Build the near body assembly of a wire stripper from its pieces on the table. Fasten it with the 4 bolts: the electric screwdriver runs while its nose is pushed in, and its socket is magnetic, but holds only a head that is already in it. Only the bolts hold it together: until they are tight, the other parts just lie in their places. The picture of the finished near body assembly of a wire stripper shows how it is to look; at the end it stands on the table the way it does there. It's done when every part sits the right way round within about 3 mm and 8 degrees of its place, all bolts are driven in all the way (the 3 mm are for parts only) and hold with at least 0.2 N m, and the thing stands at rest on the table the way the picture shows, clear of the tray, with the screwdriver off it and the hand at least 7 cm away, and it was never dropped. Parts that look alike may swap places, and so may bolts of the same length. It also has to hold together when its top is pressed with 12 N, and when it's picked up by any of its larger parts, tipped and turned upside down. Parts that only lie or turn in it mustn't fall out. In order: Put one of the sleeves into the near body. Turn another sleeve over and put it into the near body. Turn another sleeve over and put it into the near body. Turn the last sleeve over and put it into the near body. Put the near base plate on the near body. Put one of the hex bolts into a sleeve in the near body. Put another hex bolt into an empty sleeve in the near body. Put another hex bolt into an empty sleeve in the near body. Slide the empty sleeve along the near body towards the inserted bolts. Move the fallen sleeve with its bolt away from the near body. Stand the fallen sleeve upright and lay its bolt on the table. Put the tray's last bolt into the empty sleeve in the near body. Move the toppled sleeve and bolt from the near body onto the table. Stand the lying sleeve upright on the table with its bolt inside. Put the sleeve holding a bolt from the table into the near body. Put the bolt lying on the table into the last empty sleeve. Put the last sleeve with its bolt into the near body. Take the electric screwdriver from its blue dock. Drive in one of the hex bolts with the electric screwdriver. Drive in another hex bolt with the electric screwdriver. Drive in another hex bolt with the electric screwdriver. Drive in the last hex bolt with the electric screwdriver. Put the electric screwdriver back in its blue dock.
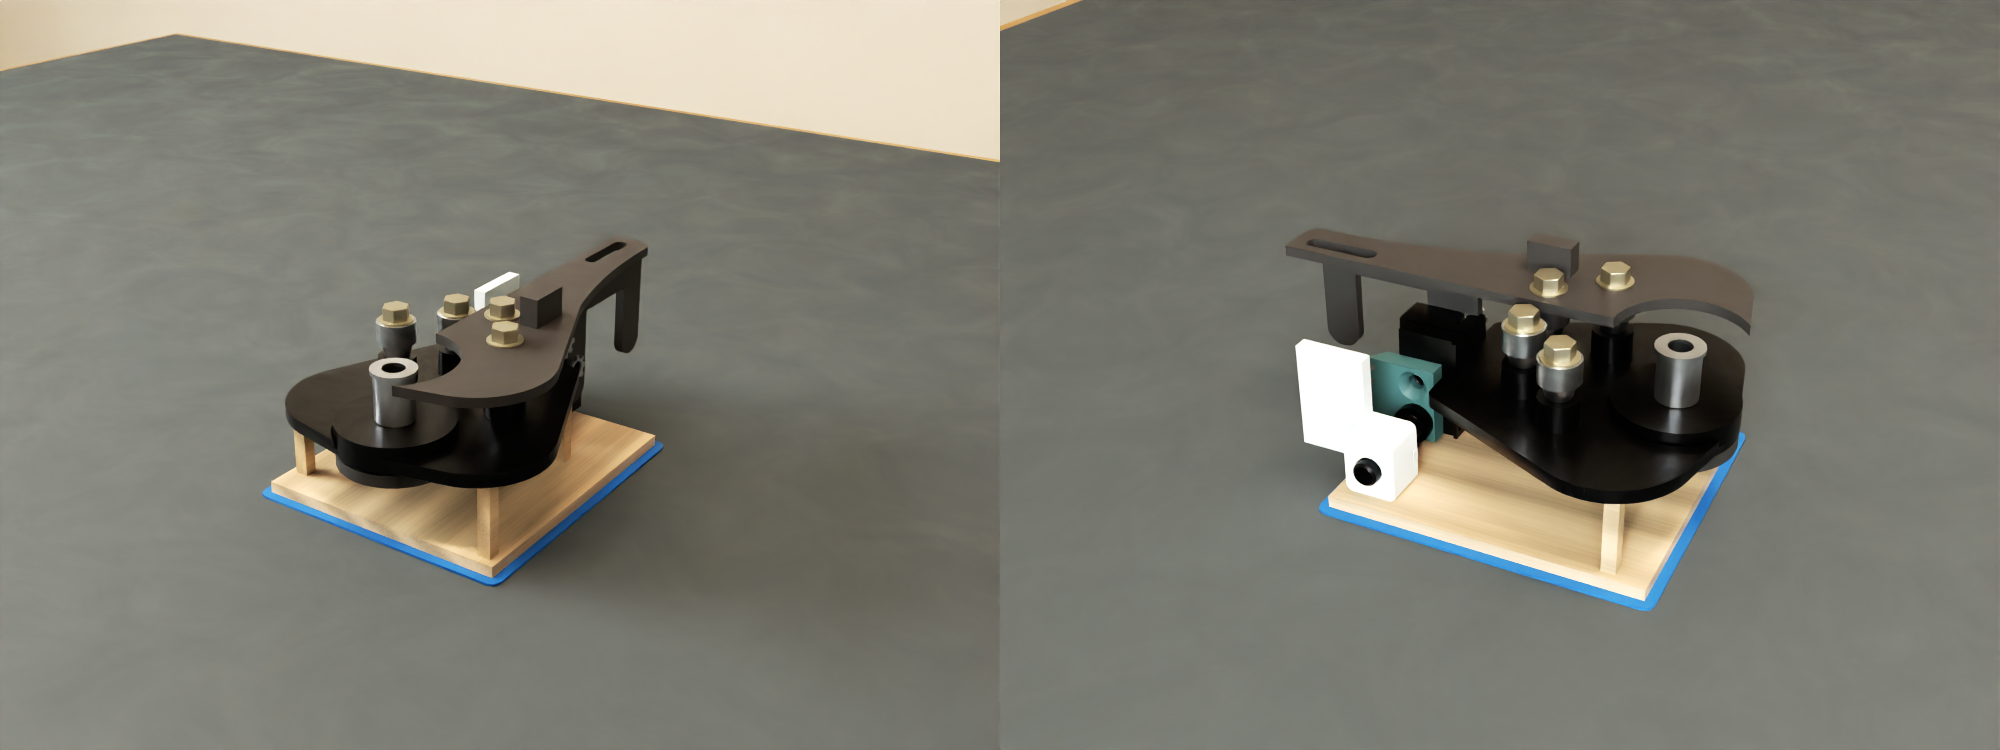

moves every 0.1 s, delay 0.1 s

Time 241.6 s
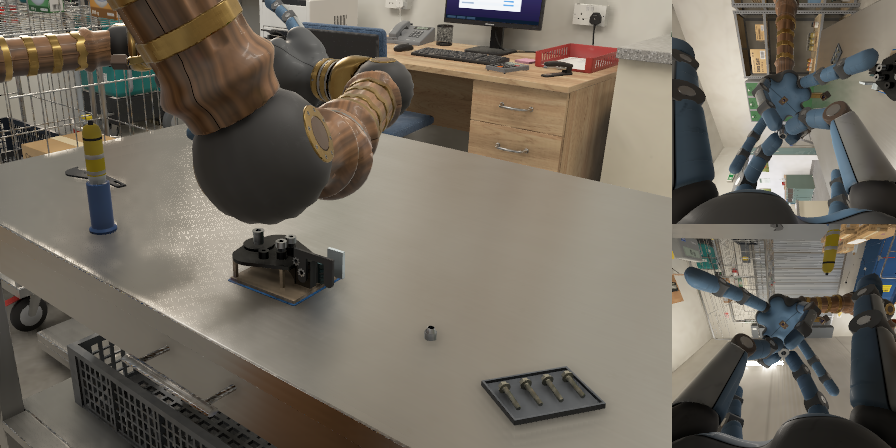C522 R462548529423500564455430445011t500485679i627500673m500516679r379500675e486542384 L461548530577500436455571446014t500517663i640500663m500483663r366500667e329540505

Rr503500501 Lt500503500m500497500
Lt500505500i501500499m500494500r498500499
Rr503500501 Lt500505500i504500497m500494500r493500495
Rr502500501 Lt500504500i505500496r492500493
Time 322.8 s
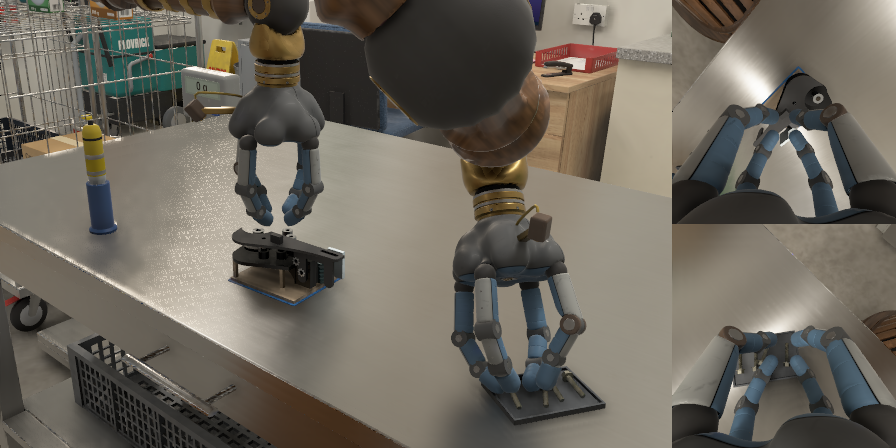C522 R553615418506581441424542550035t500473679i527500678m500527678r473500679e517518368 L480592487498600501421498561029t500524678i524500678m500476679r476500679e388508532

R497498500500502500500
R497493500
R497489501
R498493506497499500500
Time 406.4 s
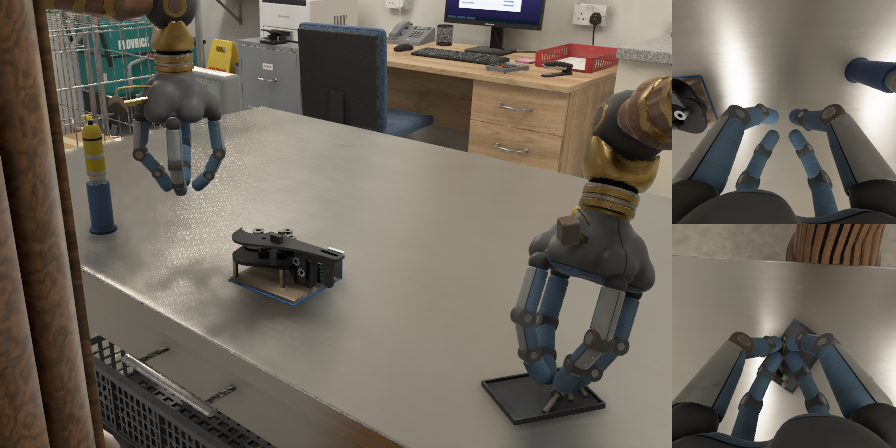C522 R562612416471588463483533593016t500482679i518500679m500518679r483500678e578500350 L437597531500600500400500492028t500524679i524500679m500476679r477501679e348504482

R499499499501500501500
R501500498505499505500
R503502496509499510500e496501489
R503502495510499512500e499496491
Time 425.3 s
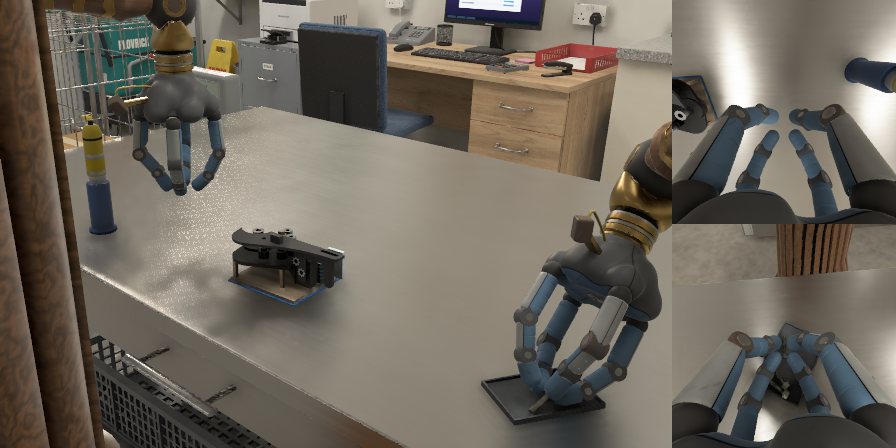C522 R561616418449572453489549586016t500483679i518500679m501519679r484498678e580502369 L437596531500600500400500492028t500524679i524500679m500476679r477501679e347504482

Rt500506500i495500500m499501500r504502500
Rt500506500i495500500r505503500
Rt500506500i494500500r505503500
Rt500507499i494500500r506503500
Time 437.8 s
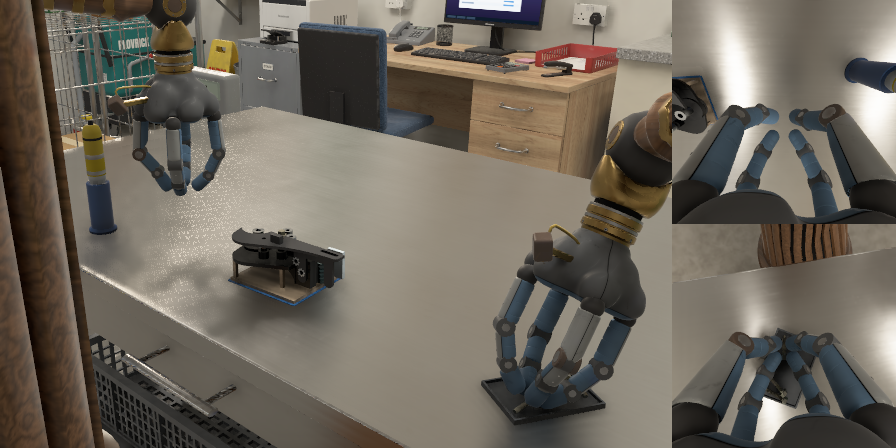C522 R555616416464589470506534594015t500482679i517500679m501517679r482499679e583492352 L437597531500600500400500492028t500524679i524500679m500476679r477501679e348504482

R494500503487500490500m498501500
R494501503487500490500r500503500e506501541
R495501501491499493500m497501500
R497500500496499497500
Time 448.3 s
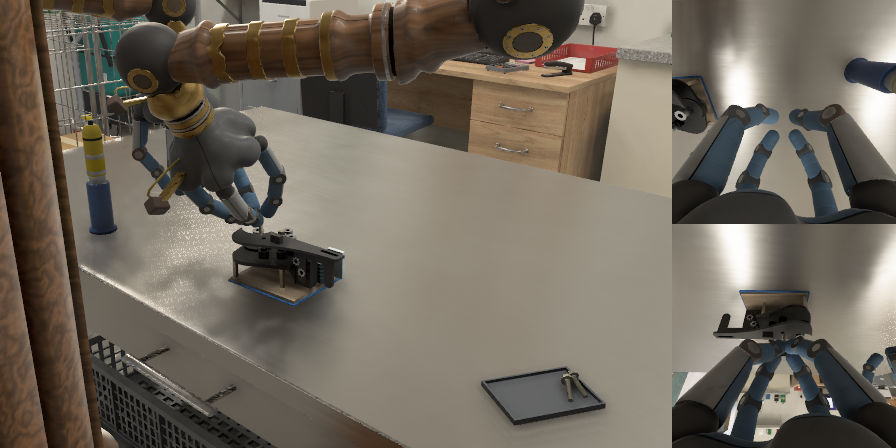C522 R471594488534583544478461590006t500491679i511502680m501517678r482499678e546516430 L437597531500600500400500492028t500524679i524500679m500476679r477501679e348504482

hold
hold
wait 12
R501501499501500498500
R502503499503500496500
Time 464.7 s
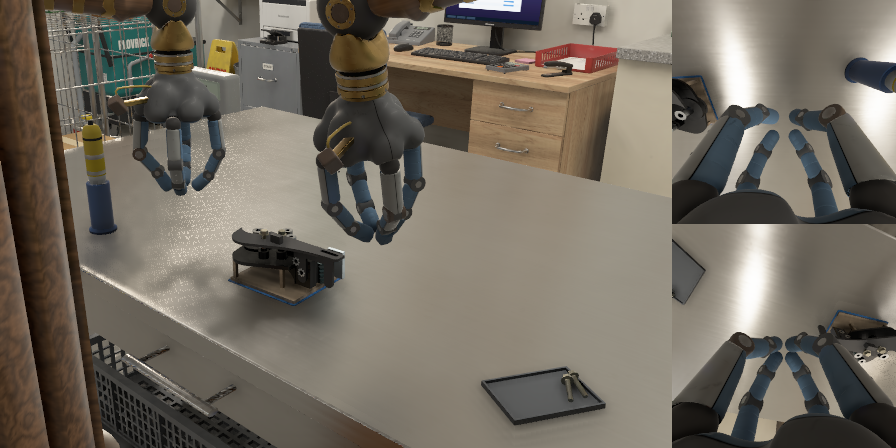C522 R519588460510599509462496592015t500483679i517500678m500517679r483500679e590474397 L437596531500600500400500492028t500524679i524500679m500476679r477501679e347504482

R545501478486495507500
R545501477487495507500
R545500477487494506500
R545500477487494506500
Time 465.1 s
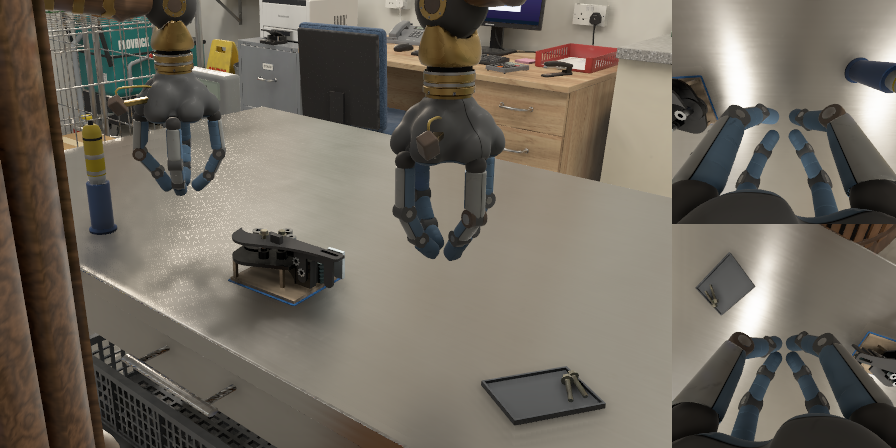C522 R539589450500599489454510588016t500483679i518500679m500518679r483500679e595460390 L437597531500600500400500492028t500524679i524500679m500476679r477501679e347504482

R546503478486494506500
R545509478486494506500e499510492
R541517479486494505500e496526494
R535525479486495503500e493536500
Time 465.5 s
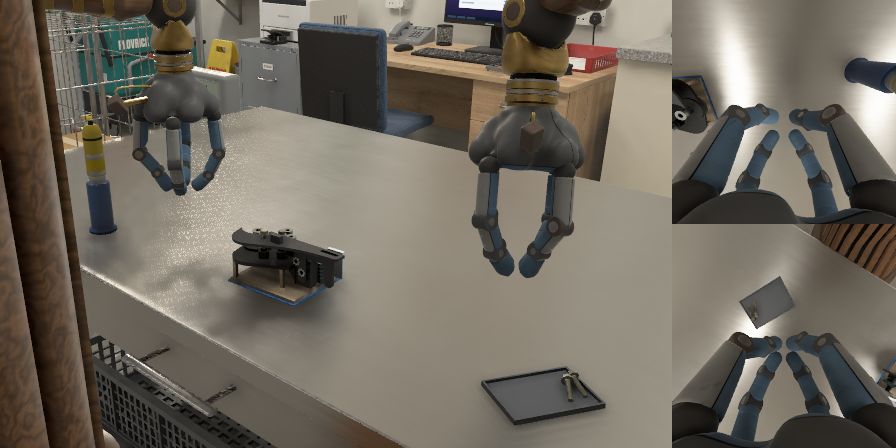C522 R559592440493595469445523580016t500483679i518500679m500518679r483500679e595462386 L437596531500600500400500492028t500524679i524500679m500476679r477501679e347504482

R527530484488495501500
R517532489491496501500e489538509
R508527494e488537502
R501520497
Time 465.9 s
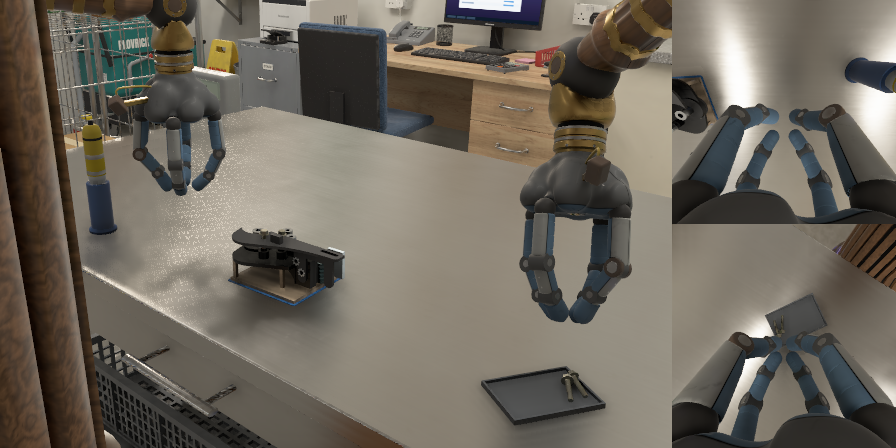C522 R570605433491588454439532573016t500483679i518500679m500518679r483500679e591477386 L437597531500600500400500492028t500524679i524500679m500476679r477501679e347504482

R499510499
R498503499
hold
hold
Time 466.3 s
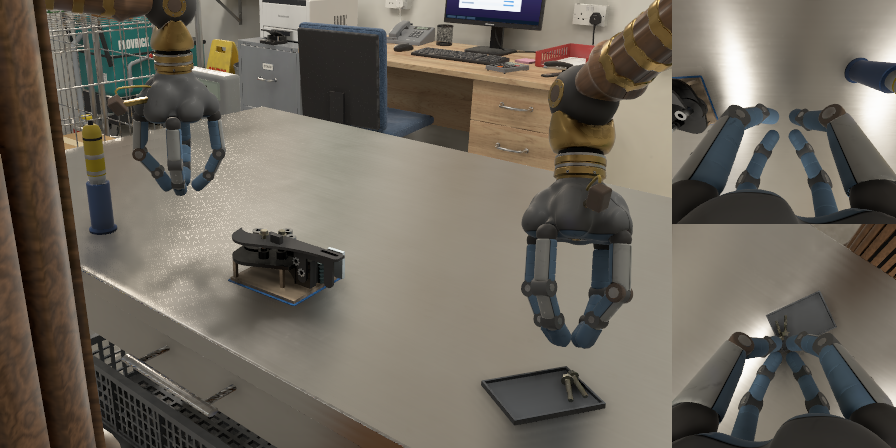C522 R570609433492588454439533572016t500483679i518500679m500518679r483500679e590479387 L437597531500600500400500492028t500524679i524500679m500476679r477501679e347504482

hold
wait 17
R499499499
R498501493
R497504487
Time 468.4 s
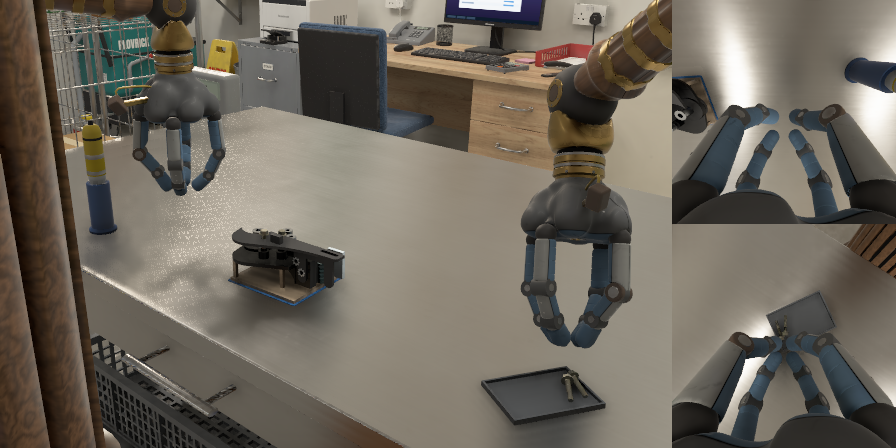C522 R570609432493588454439533572016t500483679i518500679m500518679r483500679e590479386 L437597531500600500400500492028t500524679i524500679m500476679r477501679e347504482

R495505485
R494504485500501499500e497510488
R494504484e495516482
R495505485
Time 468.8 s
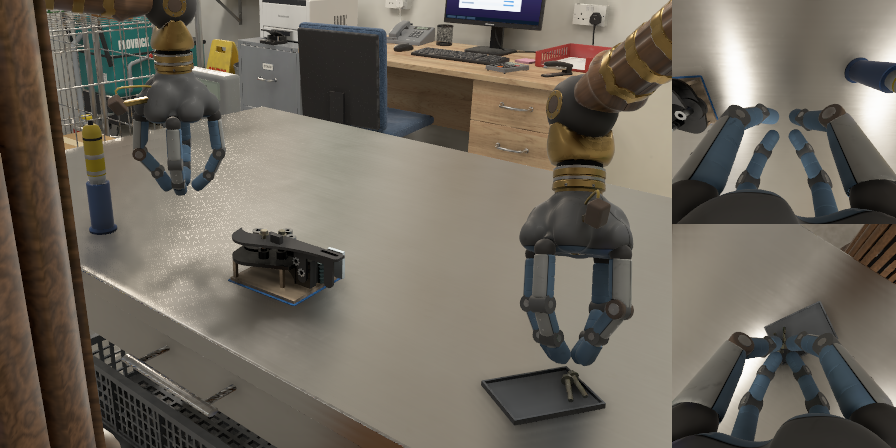C522 R569612426493588454440533573016t500483679i518500679m500518679r483500679e589483379 L437597531500600500400500492028t500524679i524500679m500476679r477501679e347504482

R496506490
R498506496
R499506498
R500505499
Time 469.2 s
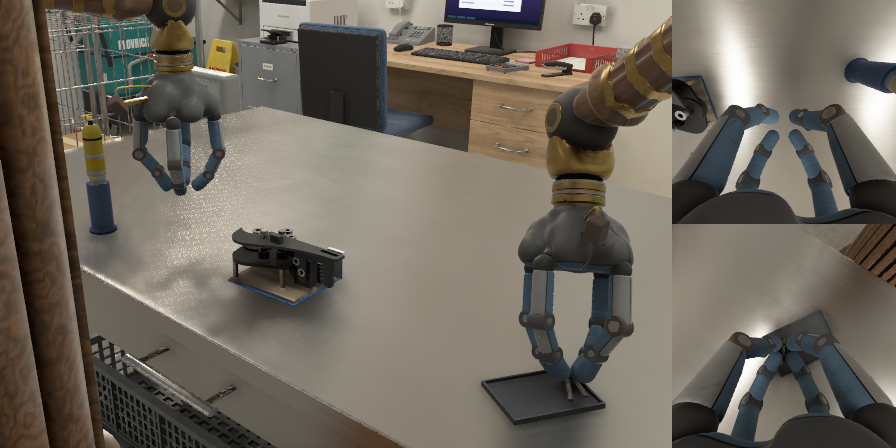C522 R568615423493588454440533573016t500483679i518500679m500518679r483500679e588485377 L437597531500600500400500492028t500524679i524500679m500476679r477501679e347504482

R499502500500497500500
R497501500500493500500
R495501499500491500500r497502501
R494500499500491500500r496503502
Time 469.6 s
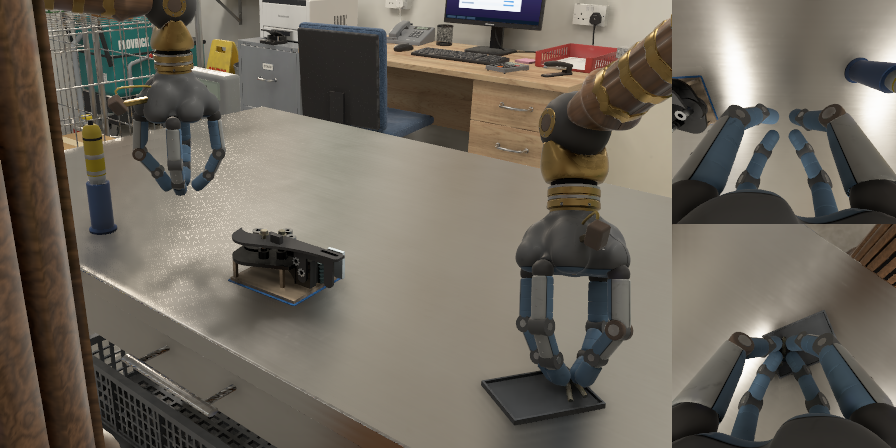C522 R567616423497588453434534568015t500483679i518500679m501518679r485498677e588485379 L437596531500600500400500492028t500524679i524500679m500476679r477501679e348504482

R494500499500491500500r495503502e498504504
R495500498500491500500m499500500r494504503e497508500
R495500497500492500500e497508499
R495500497500492500500r496503502e497507500
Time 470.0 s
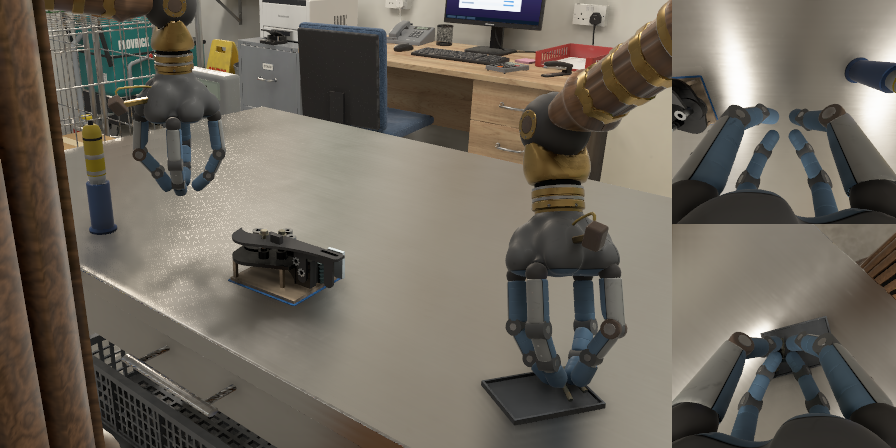C522 R566616423503588453426533558016t500482679i518500679m500518679r481500679e588487379 L437597531500600500400500492028t500524679i524500679m500476679r477501679e347504482

R495500497500491500500
R495500497500491500500
R495499498500491499500r499501500
R496499498500492500500r500501500
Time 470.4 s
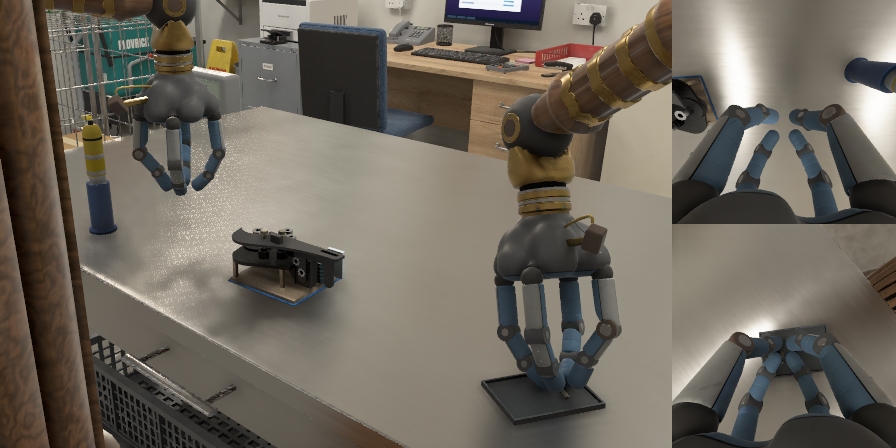C522 R564616422509588454419534548016t500482679i518500679m500518679r480501680e588487380 L437597531500600500400500492028t500524679i524500679m500476679r477501679e347504482

R495499497500492500500
R495499497500491500500r500501500
R496499497500491500500r501500500e499502503
R497499498500492500500e498505499
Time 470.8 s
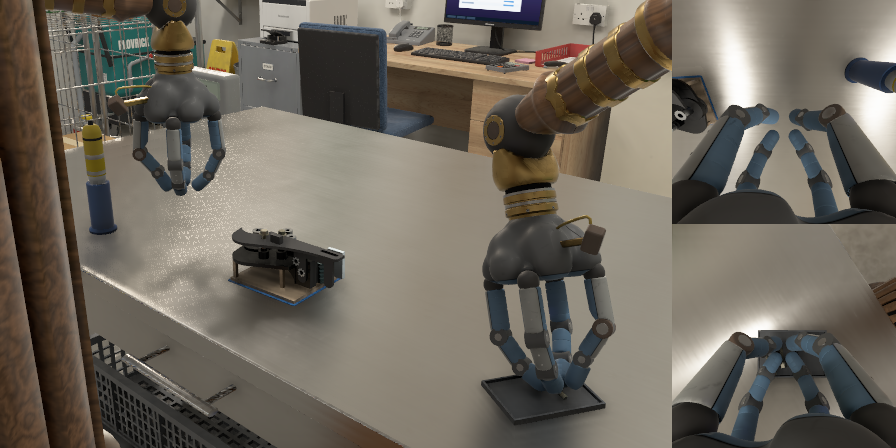C522 R563616421515588456413533537016t500482679i518500679m500518679r481501680e588486381 L437597531500600500400500492028t500524679i524500679m500476679r477501679e347504482

R497499498500495500500
Rr501499499
R499497499e498505497
R499496499e497507493
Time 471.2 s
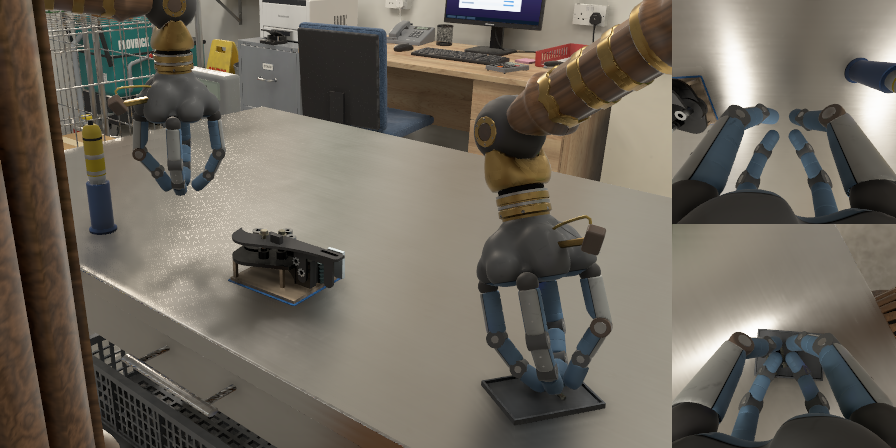C522 R563615421517588456412533533016t500482679i518500679m500518679r482501679e588487379 L437597531500600500400500492028t500524679i524500679m500476679r477501679e347504482

R499494499
R500493499499500499500
R499495501495500498500
R498498503490500496500
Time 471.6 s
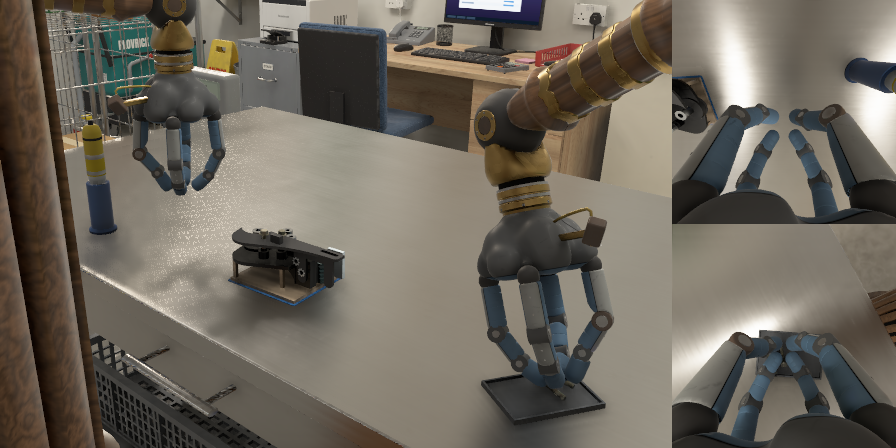C522 R563613421518587454412535532016t500482679i518500679m500518679r482500679e587488380 L437596531500600500400500492028t500524679i524500679m500476679r477501679e347504482

R498499504487500495500
R497498505487500495500t500497500i502500500m500503500r498500500
R495491507492500497500t500492500i508500500m500508500r492500500
R495482509t500498500i502500500m500502500r498500500
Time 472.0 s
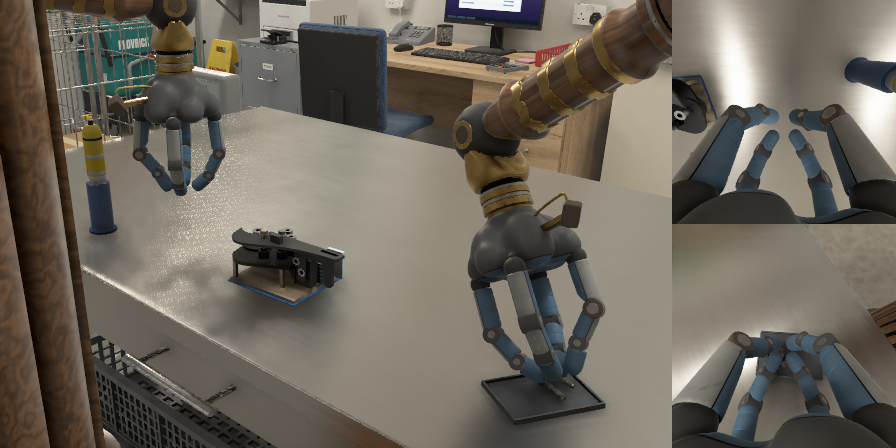C522 R562612423523577440415545526021t500479679i520500679m500520678r480500678e584491393 L437597531500600500400500492028t500524679i524500679m500476679r477501679e348504482

R495479509t500495500i506500500m500506500r494500500
R495479509t500498500i503500500m500503500r497500500
R495479510t500492500i509500500m500508500r492500500
R496480510t500488500i513500500m500512500r488500500
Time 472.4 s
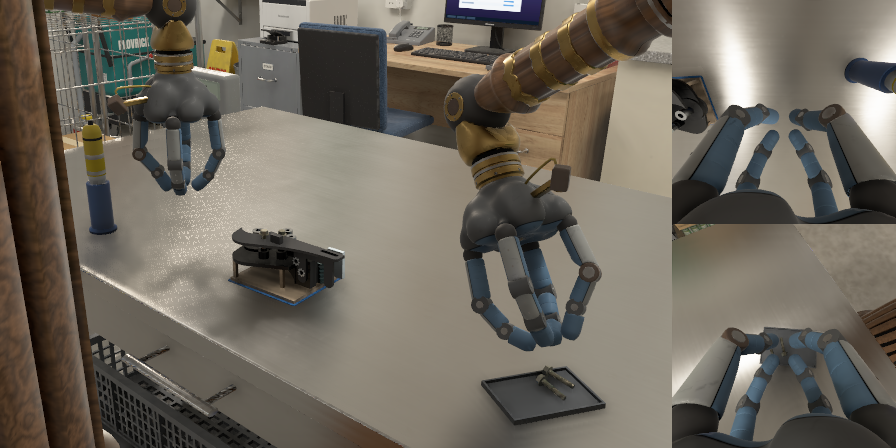C522 R560602427523577440415546525031t500474679i525500679m500525678r475500678e585487395 L437596531500600500400500492028t500524679i524500679m500476679r477501679e347504482

R498487506t500484500i516500500m500516500r484500500
R499495501t500482500i518500500m500519500r481500500
Rt500482500i519500500m500519500r481500500
R499499499t500482500i519500500m500519500r481500500
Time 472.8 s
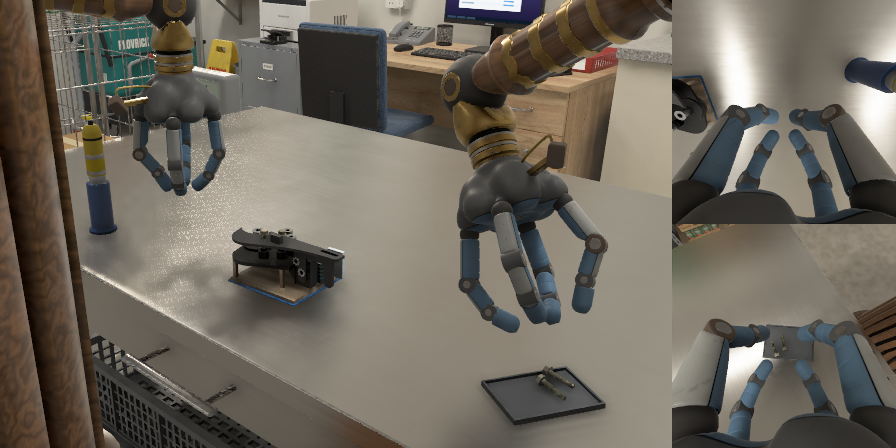C522 R560599429523577440415546525072t500453679i545500679m500545678r455500678e586486396 L437597531500600500400500492028t500524679i524500679m500476679r477501679e347504482

Rt500482500i519500500m500519500r481500500
Ri514500500
hold
hold
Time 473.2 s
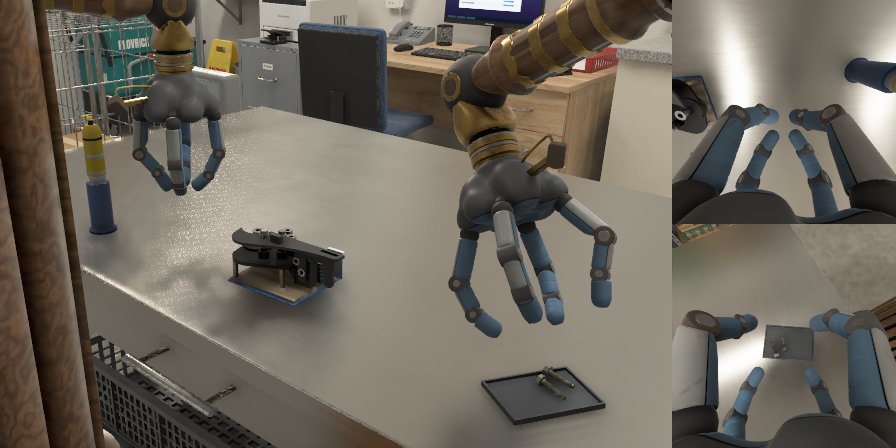C522 R560599429523577440415546525107t500436679i563500679m500563678r437500678e586486396 L437597531500600500400500492028t500524679i524500679m500476679r477501679e347504482

hold
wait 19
R499500499500499500500t500503500i497500500m500497500r503500500
R499502498501497500500t500505500i495500500m500496500r504500500
R498505498502495501500t500508500i492500500m500492500r508500500
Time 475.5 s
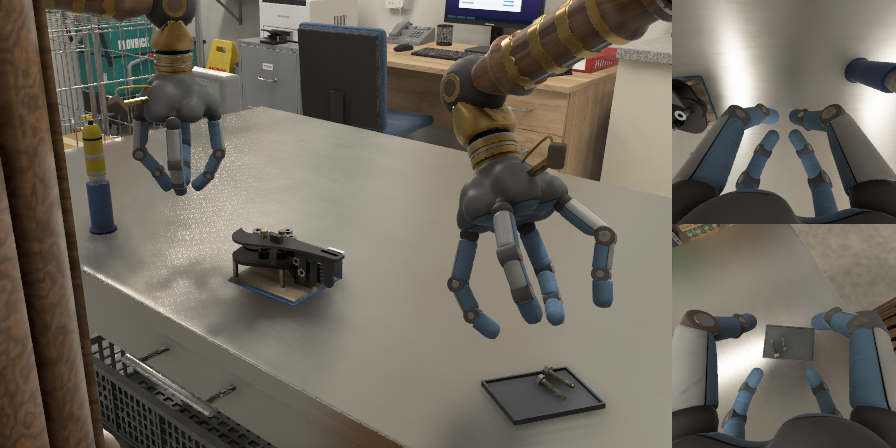C522 R560600429524577441414545524105t500438679i563500679m500562678r438500678e586486396 L437597531500600500400500492028t500524679i524500679m500476679r477501679e347504482

R498506498502494501500t500512500i488500500m500489500r511500500
R498507498502493501500t500512500i488500500m500489500r511500500
R498507498502493501500t500512500i488500500m500489500r511500500
R498507498502494501500t500512500i488500500m500489500r511500500
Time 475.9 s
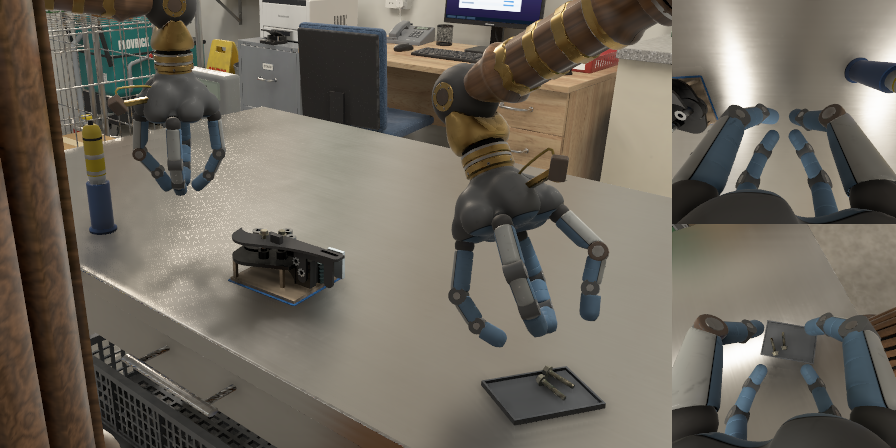C522 R560604429529579446411543516079t500452679i549500679m500550678r450500678e586486396 L437597531500600500400500492028t500524679i524500679m500476679r477501679e347504482

R497507498502494501500t500512500i488500500m500489500r511500500
R497508498502494500500t500512500i488500500m500489500r511500500
R498510498502496500500t500512500i488500500m500489500r511500500
R499512499t500505500i488500500m500489500r511500500
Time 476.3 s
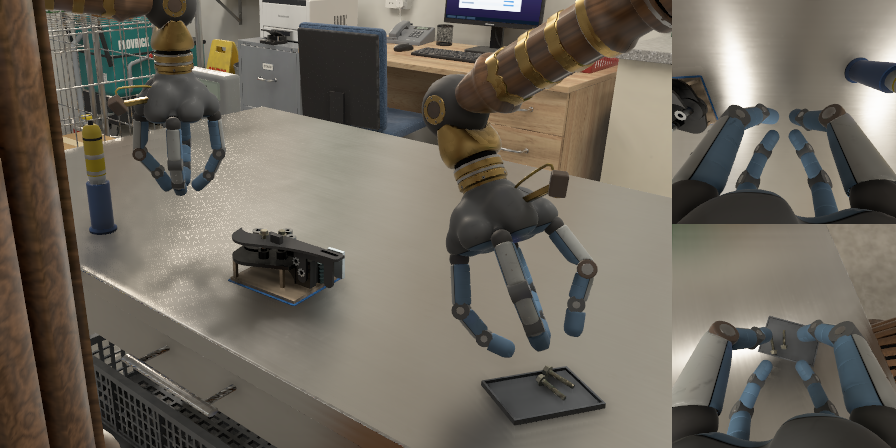C522 R559608428532581450410542510051t500467679i536500679m500537679r463500679e585488396 L437597531500600500400500492028t500524679i524500679m500476679r477501679e347504482

R500513500t500505500i495500500m500490500r510500500
R499512500t500503500i495500500m500495500r504500500
Rt500501500i498500500m501500500r500499500
R499501499t500506497i489500496m500492496r508500496
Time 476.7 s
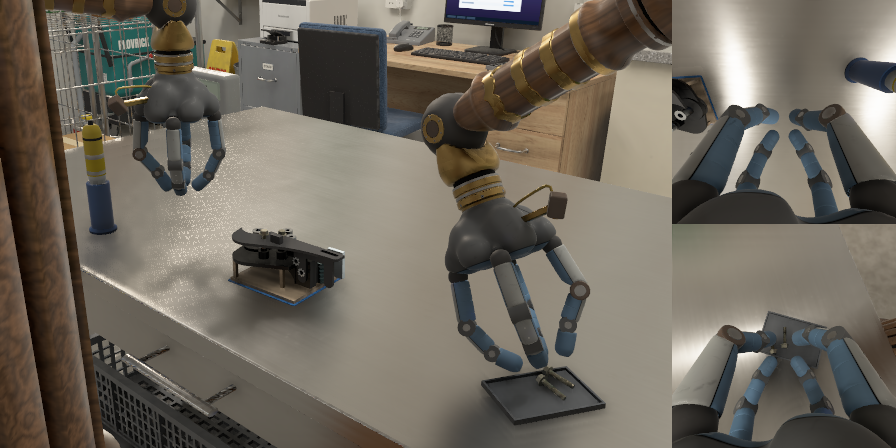C522 R559613428532581450410542510038t500472679i528500679m500529679r470500679e583490397 L437597531500600500400500492028t500524679i524500679m500476679r477501679e347504482

R500501499t500511494i482500491m500484492r516500492
R499503499t500514494i480500490m500481491r519500491
R498503499t500509496i487500493
R499502499i496500498m500495498r505500498
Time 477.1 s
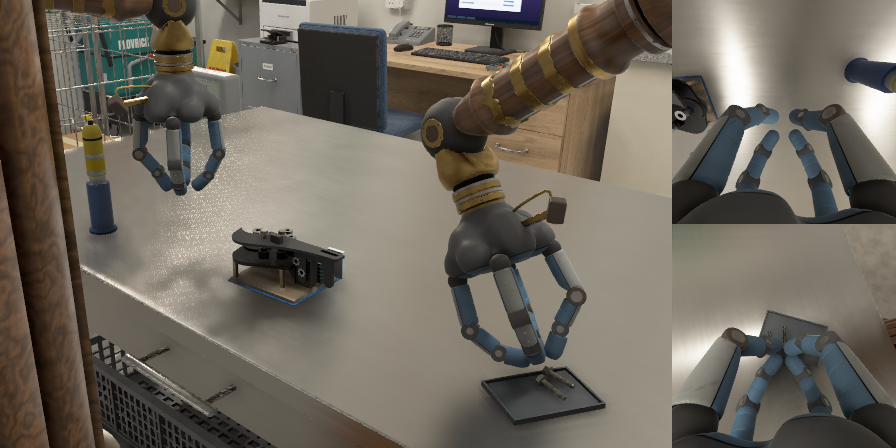C522 R559614428532581450410542510009t500485673i510500670m500513671r487500670e583491397 L437597531500600500400500492028t500524679i524500679m500476679r477501679e347504482

R500501497t500488506i517500508m500514508r485500508
R501499495
R501499494r487500507
R502499495
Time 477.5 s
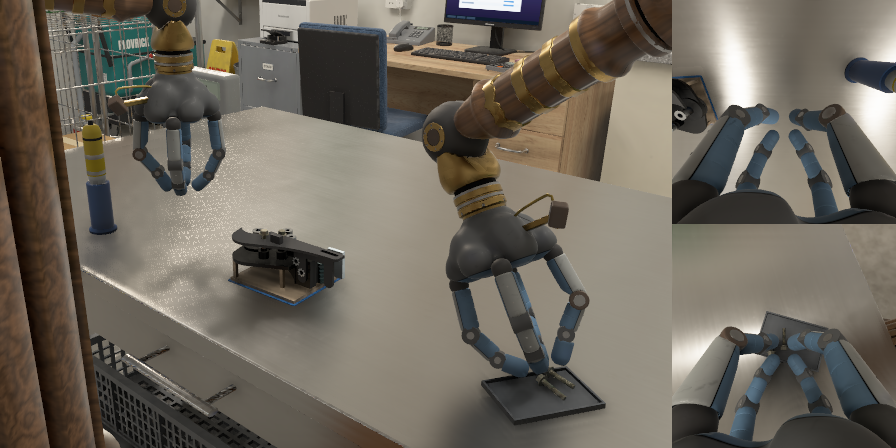C522 R560615427532581450410542510032t500473679i525500678m500525678r474500678e583491396 L437597531500600500400500492028t500524679i524500679m500476679r477501679e347504482

R502499495
R502499495
R502501495
R503502495
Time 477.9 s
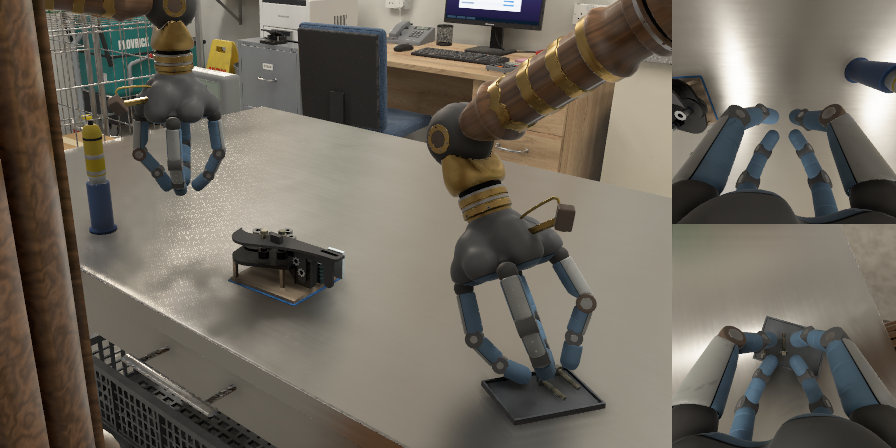C522 R561615425532581450410542510034t500473679i527500678m500526679r473500679e584491394 L437597531500600500400500492028t500524679i524500679m500476679r477501679e347504482

R502501494
R502499494
R501499494
R501499495500499500500
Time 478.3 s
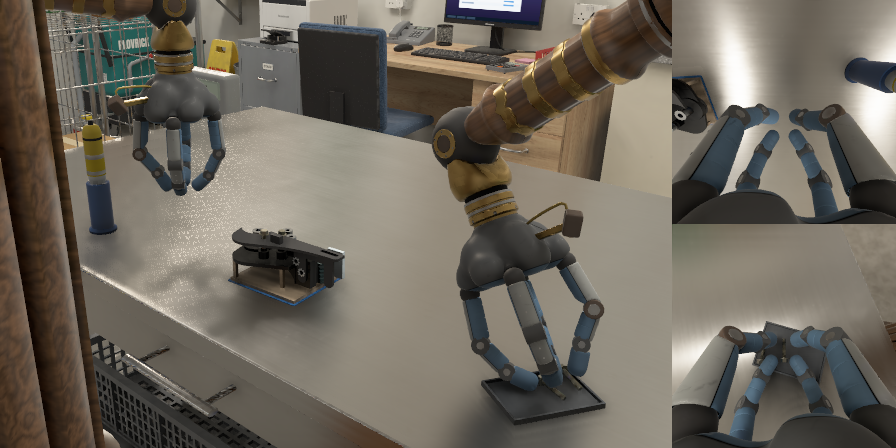C522 R562615423532581450410542510034t500473679i527500678m500526679r473500679e585490392 L437597531500600500400500492028t500524679i524500679m500476679r477501679e347504482

R498500495500496500500e499502499
R495499496500493500500e498505497
R494499497500491500500e497506496
R496499497500491500500e498505498
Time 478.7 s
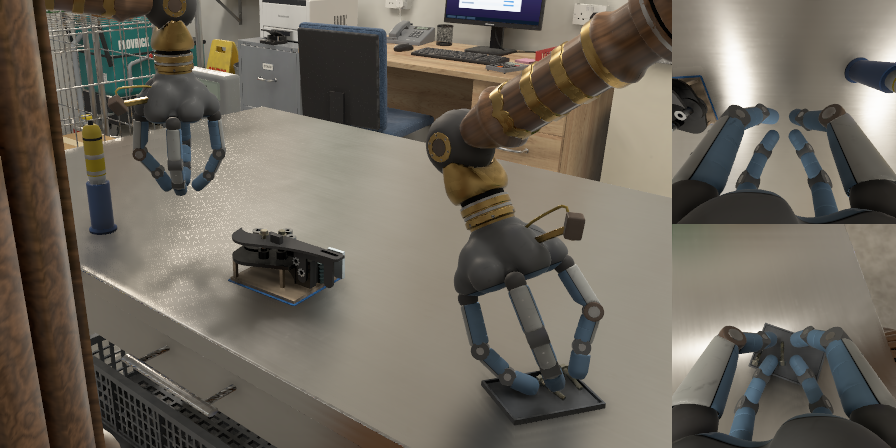C522 R562615421536581454409541502034t500473679i527500678m500527679r473500679e584491390 L437597531500600500400500492028t500524679i524500679m500476679r477501679e347504482

R497499496500491499500
R497499497500492499500
R498499500500495500500
R500498500
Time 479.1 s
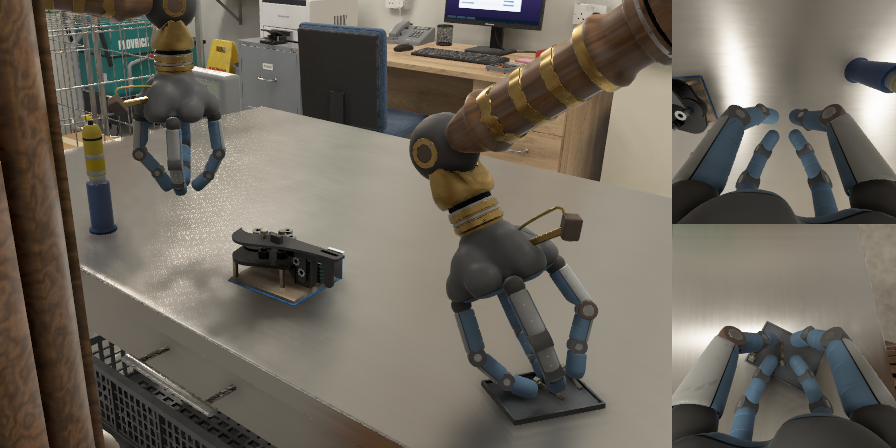C522 R561616421541581458410542491034t500473679i527500678m500527679r473500679e584491391 L437597531500600500400500492028t500524679i524500679m500476679r477501679e347504482

R501493500
R500490500500500499500
R495494504497500497500
R490496509495500495500t500497500i504500501m500504500r496500500
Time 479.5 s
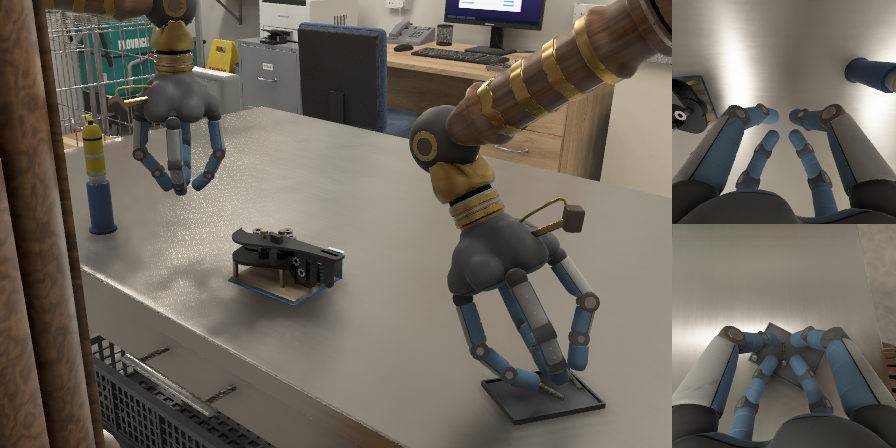C522 R561613422543579457410543491034t500473679i527500678m500527679r473500679e584490393 L437596531500600500400500492028t500524679i524500679m500476679r477501679e347504482

R488489511t500491500i510500501m500510500r491500500
R490480510t500497500i504500500m500504500r497500500
R491478507t500494500i506500500m500507500r494500500
R492479507t500498500m500503500
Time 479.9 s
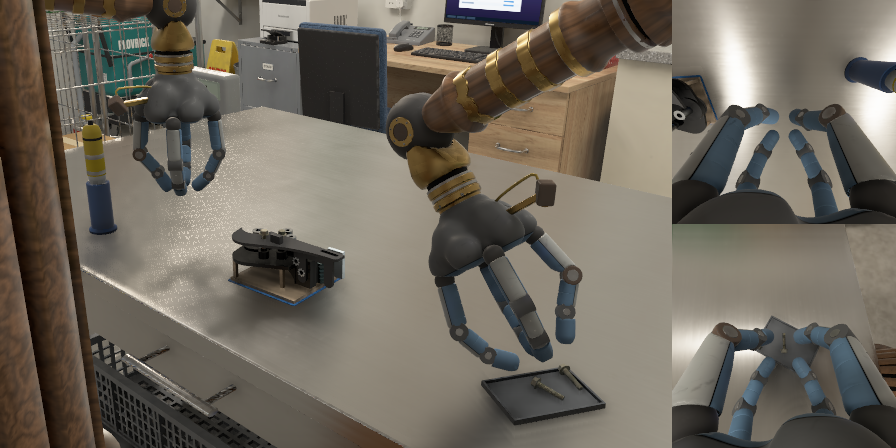C522 R557606426545577455412546489046t500467679i533500679m500533679r467500679e583490398 L437597531500600500400500492028t500524679i524500679m500476679r477501679e347504482

R492479507499500500500t500492500i509500500m500508500r491500500
R492481506t500488500i512500500m500512500r487500500
R495489503t500484500i516500500m500516500r484500500
R497496500t500482500i518500500m500518500r482500500
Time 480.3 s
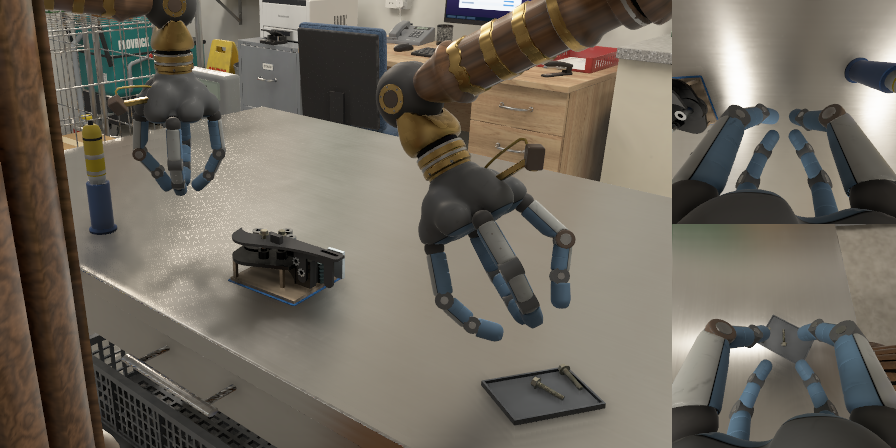C522 R554599429545577454412545489071t500454679i545500679m500545678r455500679e584487400 L437597531500600500400500492028t500524679i524500679m500476679r477501679e348504482

R499499499t500482500i519500500m500519500r481500500
Rt500487500i514500500m500515500r486500500
hold
hold
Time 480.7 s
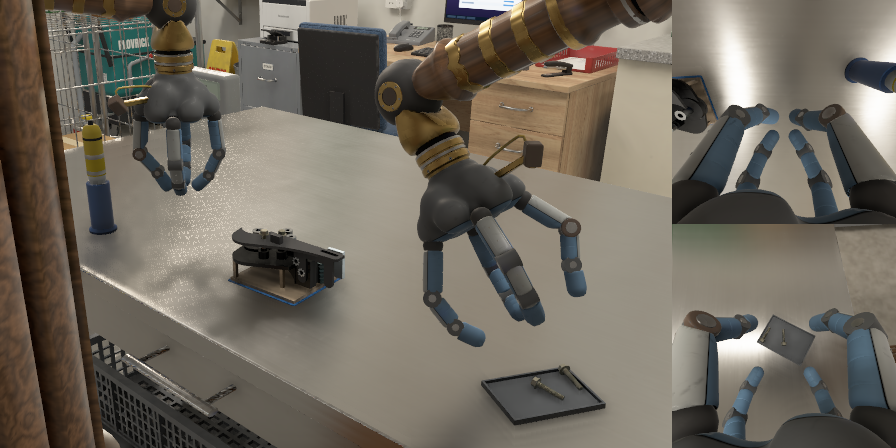C522 R554599429545577454412545489108t500436679i563500679m500564679r437500679e584487400 L437596531500600500400500492028t500524679i524500679m500476679r477501679e347504482

hold
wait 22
R501500498501500500500t500505500i495500500m500495500r505500500
R505503495503500502500t500511500i489500500m500490500r510500500
R507505492505499504500t500512500i488500500m500488500r512500500
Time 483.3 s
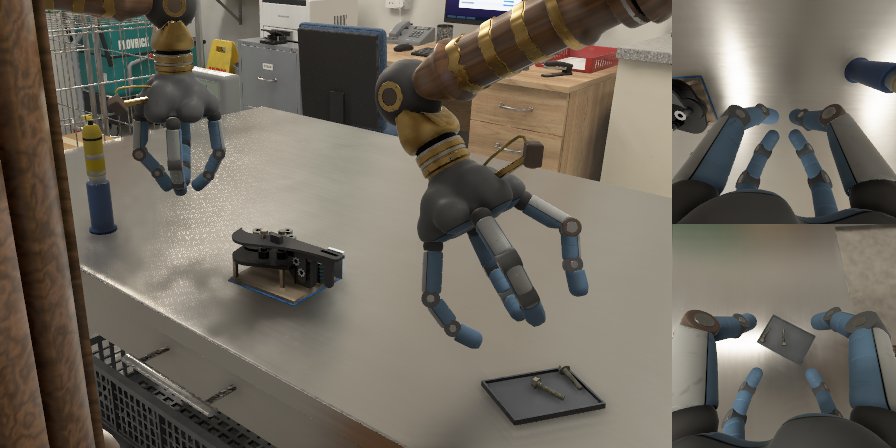C522 R554599428545577455411545489105t500438679i562500679m500563679r438500679e585487398 L437597531500600500400500492028t500524679i524500679m500476679r477501679e347504482

R508506490505499505500t500512500i488500500m500488500r512500500
R507506490505499505500t500513500i488500500m500488500r512500500
R507506490505499505500t500512500i488500500m500489500r512500500
R507506490505499505500t500513500i488500500m500488500r512500500
